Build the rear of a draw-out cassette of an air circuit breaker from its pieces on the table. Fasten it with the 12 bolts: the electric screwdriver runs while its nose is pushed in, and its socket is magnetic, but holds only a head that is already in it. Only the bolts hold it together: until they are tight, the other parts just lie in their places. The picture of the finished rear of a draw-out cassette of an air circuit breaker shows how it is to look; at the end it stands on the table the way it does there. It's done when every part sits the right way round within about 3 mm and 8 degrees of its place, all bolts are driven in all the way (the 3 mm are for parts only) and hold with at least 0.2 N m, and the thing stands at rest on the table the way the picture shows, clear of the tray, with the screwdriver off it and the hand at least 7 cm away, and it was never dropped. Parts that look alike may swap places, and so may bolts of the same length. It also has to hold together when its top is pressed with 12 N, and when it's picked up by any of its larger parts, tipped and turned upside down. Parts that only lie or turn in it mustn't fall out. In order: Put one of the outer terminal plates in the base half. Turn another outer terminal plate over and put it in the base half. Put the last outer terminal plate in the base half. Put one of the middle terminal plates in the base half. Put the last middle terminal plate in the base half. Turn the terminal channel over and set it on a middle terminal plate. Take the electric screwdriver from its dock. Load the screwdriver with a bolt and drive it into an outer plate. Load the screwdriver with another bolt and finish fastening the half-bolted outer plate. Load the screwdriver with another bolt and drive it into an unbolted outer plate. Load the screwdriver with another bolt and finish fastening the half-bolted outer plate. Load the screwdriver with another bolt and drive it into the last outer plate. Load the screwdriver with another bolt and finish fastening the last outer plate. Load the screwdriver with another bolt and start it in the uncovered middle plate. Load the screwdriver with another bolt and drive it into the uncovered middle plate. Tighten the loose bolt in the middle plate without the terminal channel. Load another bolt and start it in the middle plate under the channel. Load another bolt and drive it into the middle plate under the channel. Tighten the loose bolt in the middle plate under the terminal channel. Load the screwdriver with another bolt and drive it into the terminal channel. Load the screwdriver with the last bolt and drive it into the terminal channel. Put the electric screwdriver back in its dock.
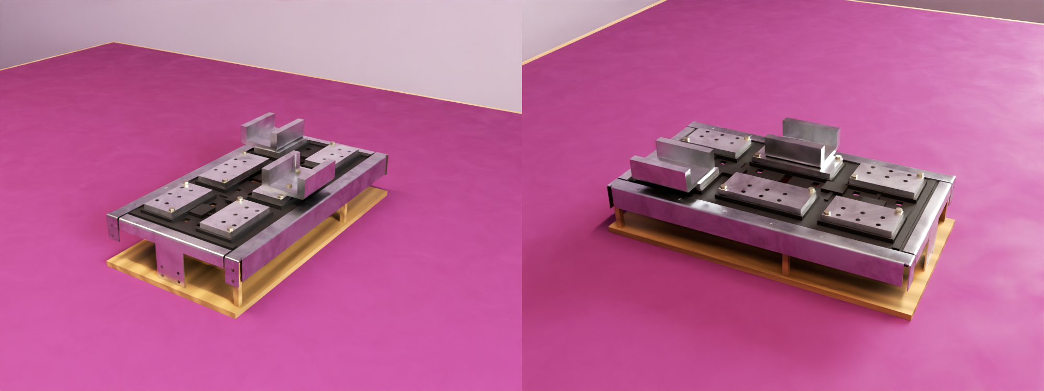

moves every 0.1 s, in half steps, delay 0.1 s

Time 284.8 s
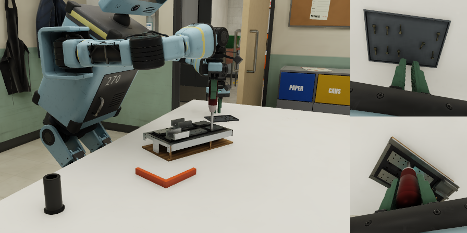C515 R536560543500600500493500400034e479516492 L555600650500600500402500479012e513532713

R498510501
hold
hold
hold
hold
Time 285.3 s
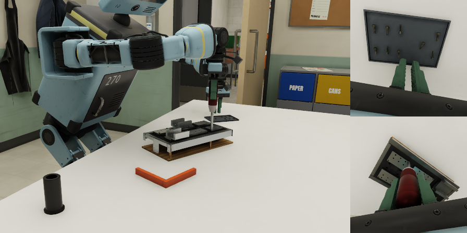C515 R536560543500600500493500400034e479516492 L555600650500600500402500479012e513532713

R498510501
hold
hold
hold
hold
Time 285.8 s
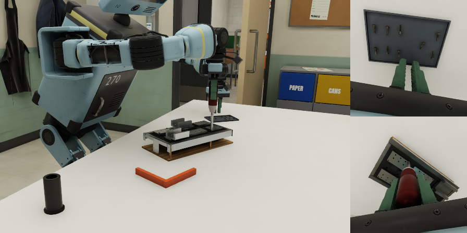C515 R536560543500600500493500400034e479516492 L555600650500600500402500479012e513532713

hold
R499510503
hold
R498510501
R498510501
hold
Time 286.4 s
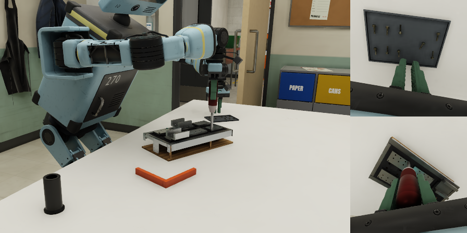C515 R536560543500600500493500400034e479516492 L555600650500600500402500479012e513532713

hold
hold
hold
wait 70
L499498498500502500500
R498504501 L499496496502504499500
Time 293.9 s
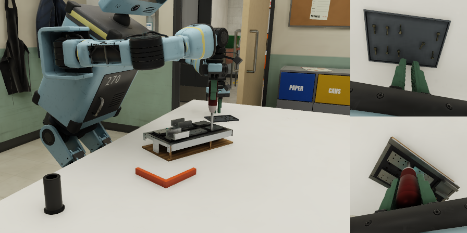C515 R536560543500600500493500400034e479516492 L555600650500600500402500479012e513532713

R498494501 L497492491502508499500
R498484501 L492486484500516500500
R501472502503500501500 L490484478500520500500
R505450507506500500500 L489490476500520500500
R514444514511500496500 L491500480501518502500
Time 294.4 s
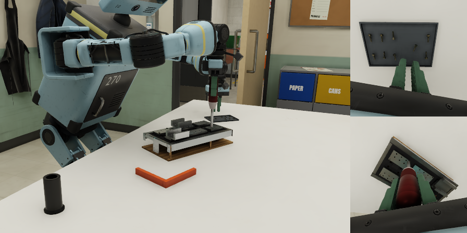C515 R536556543500600501493501400034e479515492 L554597646501600500400501491012e514532712

R527444527516500492500 L493510487501512502500
R537448538523500487500 L495514493500508500500
R545450550529500485500 L499514498
R551454558531500485500 L500510500
R554462563531500485500
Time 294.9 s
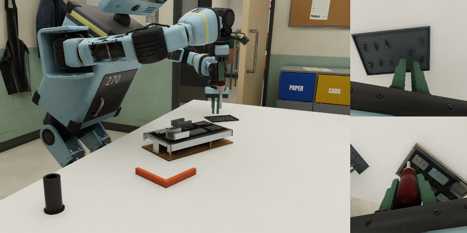C515 R545541553509597522494522403034e481511496 L553600643500600501400500500012e516533710

R558470566533500484500
R556474567533500484500
R554482568533500484500
R551492567531500485500
R546502562528500488500
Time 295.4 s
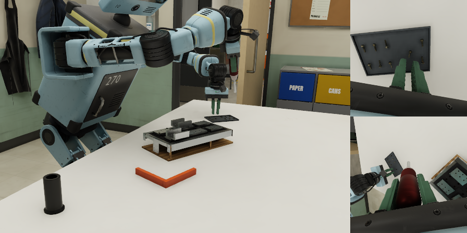C515 R559535572521584549499551414034e485514505 L553600643500600501400500500012e516533710

R534506554522500490500
R523510541516500492500
R515510524
R507508514503500497500
hold
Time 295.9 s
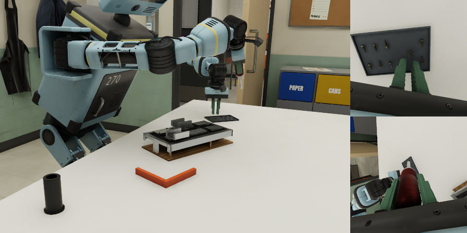C515 R567537583526575561503563422034e488520513 L553600643500600501400500500012e516533710

L500500500
hold
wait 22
L500502500
L499506498
L499512498
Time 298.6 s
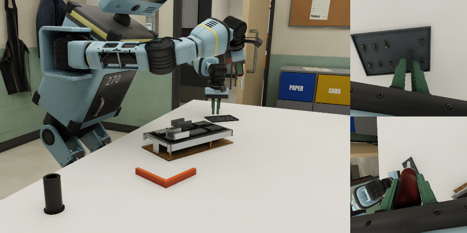C515 R567537583526574561503563422034e488520513 L553600643500600500400500500012e516533710

L499518498498498501500
L501518497
L501516497
L499512498
L499508498
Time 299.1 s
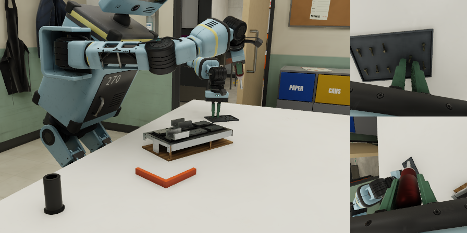C515 R567537583526574561503563422034e488520513 L553605642500600500400500499012e516535709

L500504500
hold
hold
L500500500500500500495
hold
hold
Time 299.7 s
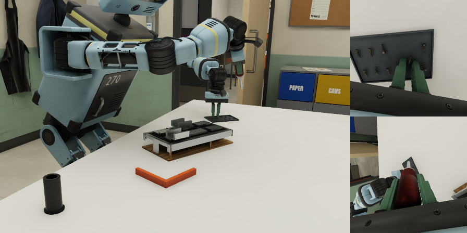C515 R567537583526574561503563422034e488520513 L553606642500600500400500499011e516535709

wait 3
L499500498
L498500494
L500500494
L501502496
hold
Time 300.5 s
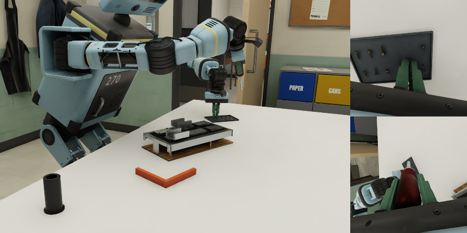C515 R567537583526574561503563422034e488520513 L553606642500600500400500499004e517536708

L499504498
L499504498500500500495
hold
hold
hold
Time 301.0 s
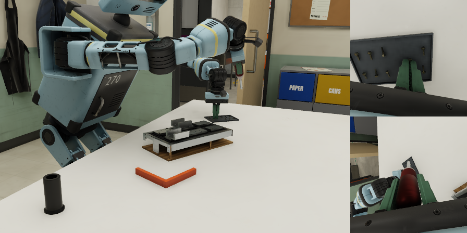C515 R567537583526574561503563422034e488520513 L553606641500600500400500499002e517536708

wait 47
L498500501
L498494501
L499480498498500501500
L504464494494502502500
L511452490491506503500
L520444484485512505500
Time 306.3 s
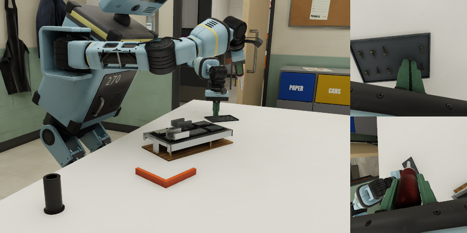C515 R567537583526574561503563422034e488520513 L553602640499600498400499500002e517535709

L529440473479514507500
L536442464474516509500e514486486
L541448454472518510500
L546454450471518508500
L546460445470518506500
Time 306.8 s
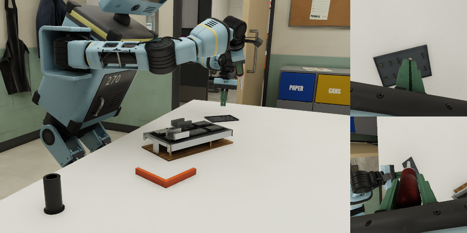C515 R567537583526574561503563422034e488520513 L561587633491597478401494514002e520532706

L547462443470518506500
L545462441470516506500
L542458438470516504500
L532454440471514502500
L521454446475512502500
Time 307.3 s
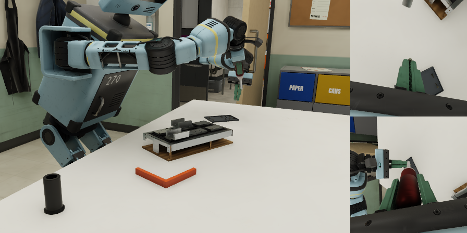C515 R567538583526575561503563422034e488520513 L574576617480587455405495532002e528534694

L510458456481510500500
L500466464485506501500
L496476476492504501500
L495486487
L498494494
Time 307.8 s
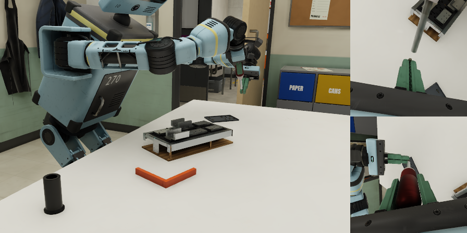C515 R567537583526574561503563422034e488520513 L577565606475578443408500540002e532534687

L499498498
L500498500
hold
hold
hold
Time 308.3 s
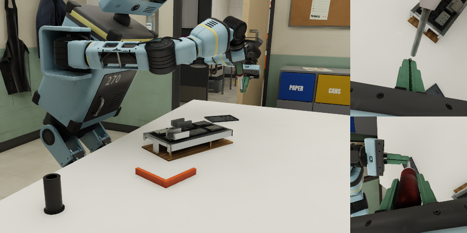C515 R567537583526574561503563422034e488520513 L577564605475578443408500540002e532534686

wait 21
L498498501
L493494498
L492492494
L494492494
hold
L499496496
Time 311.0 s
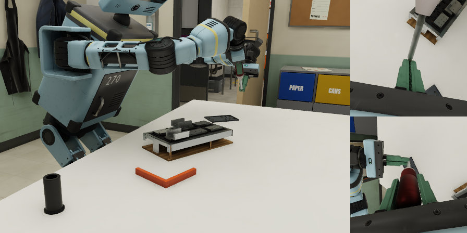C515 R567537583526574561503563422034e488520513 L575563604475578443408500540002e532534686

L499496496
hold
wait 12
L501500497
L502502495
L501500496
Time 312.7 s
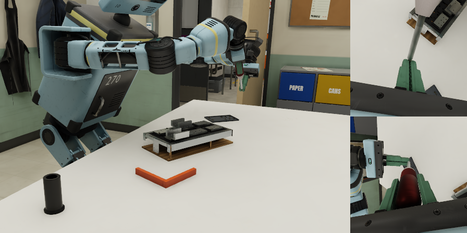C515 R567537583526575561503563422034e488520513 L575563604475578443408500540002e533533686

L497498499
L495494498
L494492496
L495490493e503492501
L497490491
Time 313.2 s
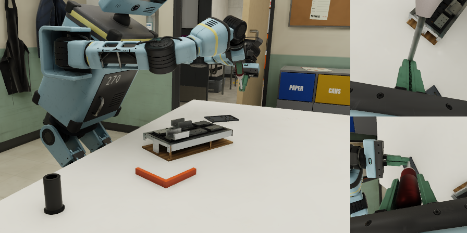C515 R567537583526575561503563422034e488520513 L575562603475579443408500540002e533533686

L497490491
hold
L498500501
L501504504
L501502502
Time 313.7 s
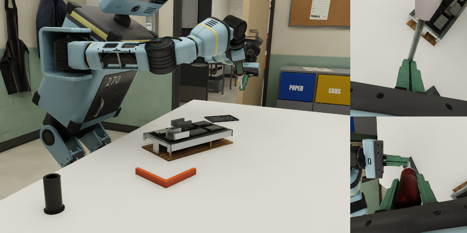C515 R566537583526575561503563422034e488520513 L575562603475579444408500540002e533532686

hold
hold
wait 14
L499498498498500501514
L499500498498500501510
hold
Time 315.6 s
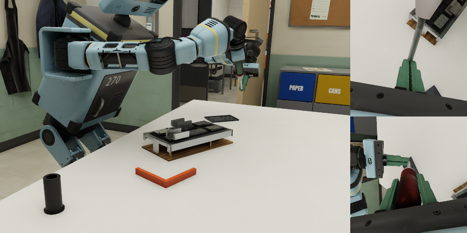C515 R567537583526575561503563422034e488520513 L575562603475578443408500540005e533533686

hold
hold
L501496502
L503492508
R499496496 L504486518504496501500
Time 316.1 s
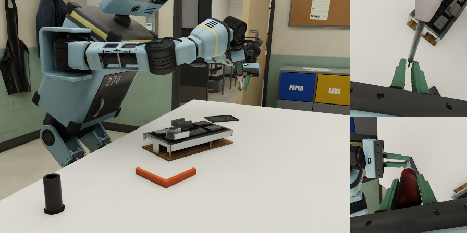C515 R567538583526574561503563422034e488521513 L575562603475578443408500540012e533533686

R497492492 L506482528507494502500
R491488486494500502500 L503486539513490502500
R484486478487500507500 L499496551518486502500
R474488469480500509500 L493512558522480503500
R464494460474500511500 L489528557527476503500
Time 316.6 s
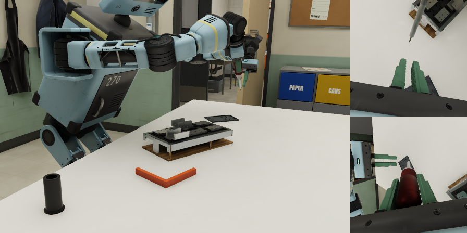C515 R564535579524579556501558418034e488518512 L576560613478583449405494531012e531530690

R459504455471500513500 L485538554529476503500
R455512452467500516500 L482542551528476501500
R454520455467500516500 L478546546528474501500
R451524458467500516500 L478552544527472499500
R454532459467500516500 L481556541527472497500
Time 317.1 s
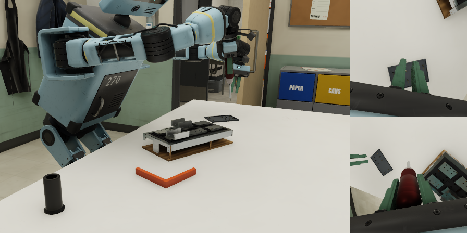C515 R553538567513594531496531405034e486511508 L571571627487594468401488505012e526529699

R459538464467500516500 L480556539525474498500
R466542470469500515500 L483556536525472498500e486500515
R473542478474500511500 L484560533524472496500
R482540485484500508500 L488562526523474494500
R491538493491500505500 L488564521521476493500
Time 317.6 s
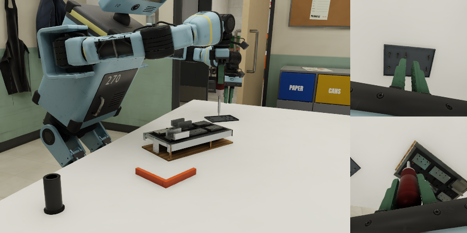C515 R544549559501600504493504400034e486509507 L566587637495599489403493476012e521530704

R497524497494500502500 L492554513517480494500
R498516501 L495548510511486496500
L498536505506492498500
R500502500 L499522503
L500510500502500499500
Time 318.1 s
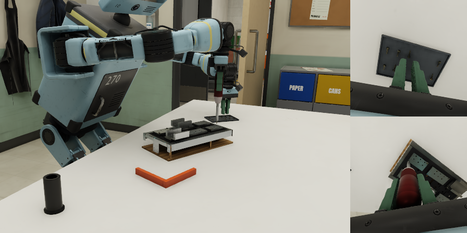C515 R543555558500600500493500400034e486512507 L564599640500600500407500462012e521534704

hold
hold
L501500502
hold
hold
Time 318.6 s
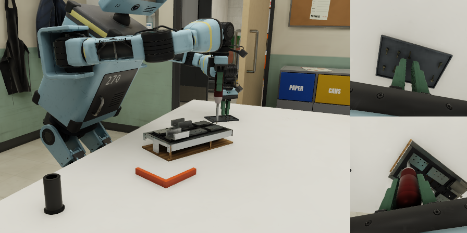C515 R543555558500600500493500400034e486512507 L564600640500600500407500463012e522534703

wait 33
L499502498
L501504496
L503506490
R497500499 L505510485500498500500
R497502499 L507516483
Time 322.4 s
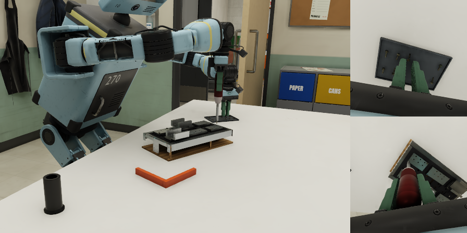C515 R543555558500600500493500400034e486512507 L565601639500600500407500462012e522535702

R499504498 L507516483
R502504499 L506514487499500498500
R500504500 L502510493
R500502500 L499506498
hold
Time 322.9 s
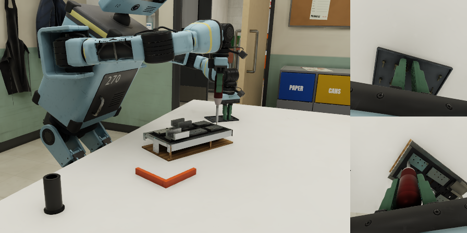C515 R543556558500600500493500400034e486513507 L566605635501600500408501462012e524537699

hold
hold
hold
hold
hold
hold
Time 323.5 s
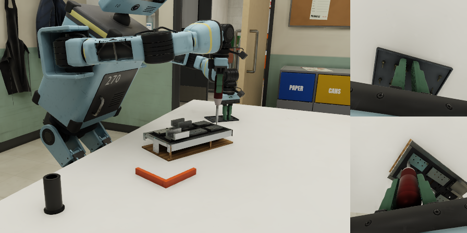C515 R543557558500600500493500400034e486513507 L566605635501600500408501462012e524537699

hold
hold
hold
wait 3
L500502500498500501495
R501502502
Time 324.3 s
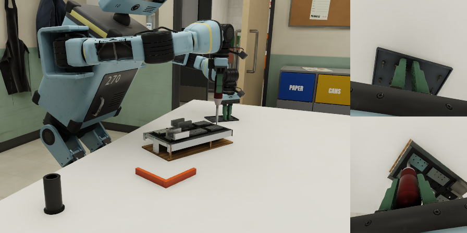C515 R543556558500600500493500400034e486513507 L566605635501600500408501462012e524537699

R501506502 L501500502
R500508500 L501500502
R500508500
R500508500 L498500505
R500510500 L496502508
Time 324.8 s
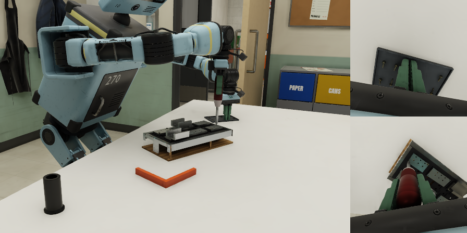C515 R543558558500600500493500400034e486514507 L566605636500600499408500462004e524537699

R502512499
R502512499
L500504500
R501510502 L500506500
hold
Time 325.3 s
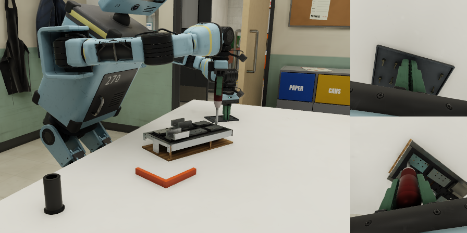C515 R543559558499600500493500400034e486514507 L566606637500600499408500462004e523537700

L500504500500500500495
hold
hold
hold
hold
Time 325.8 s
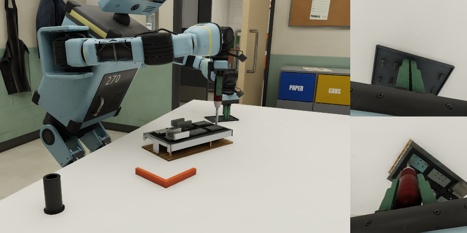C515 R543559558500600500493500400034e486514507 L565606637501600499408500462002e523537700

hold
hold
hold
hold
hold
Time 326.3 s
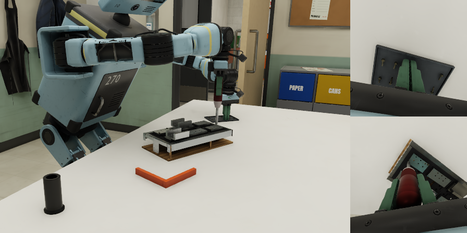C515 R543559558500600500493500400034e486514507 L565606637501600499408500462002e523537700

hold
hold
hold
hold
hold
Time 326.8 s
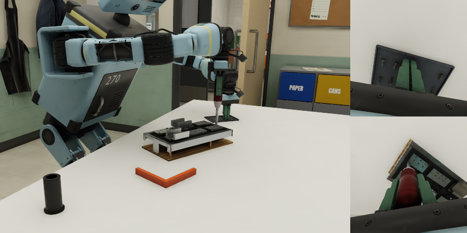C515 R543559558500600500493500400034e486514507 L565606637501600499408500462002e523537700

hold
hold
hold
hold
hold
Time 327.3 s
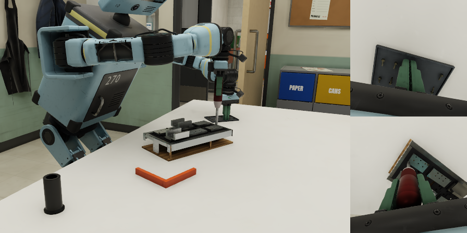C515 R543559558500600500493500400034e486514507 L565606637501600499408500462002e523537700

hold
hold
hold
R502508499 L502500499
R502510499 L502494499
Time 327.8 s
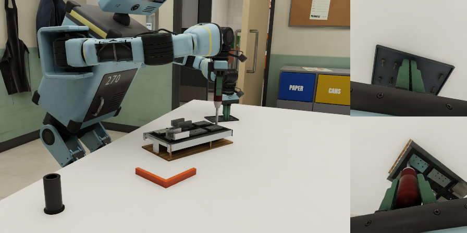C515 R543559558500600500493500400034e486514507 L565606637501600499408500462002e523537700

R500510500 L502484499
R500510500 L500474500
L500472500
L500474500
L500480500
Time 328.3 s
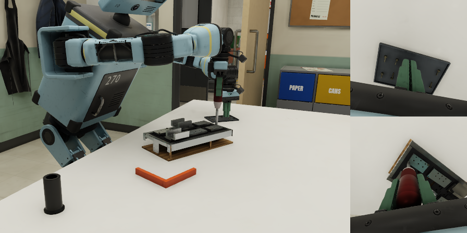C515 R543560558500600500493500400034e486515507 L565601637501600499408500462002e523536701

L501486502501496502500e503488501
L501494502501482502500
L502498499500464500500
L502500499500442500500
R500510500 L502502499500426500500
